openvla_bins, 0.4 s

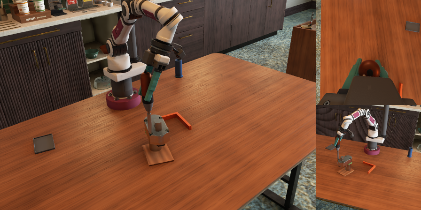R -41 -33 982, -33 90 28, -46 -41 78, 36. Camera 737, -5 -87 -49

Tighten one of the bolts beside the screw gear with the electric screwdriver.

128 132 131 128 128 128 0
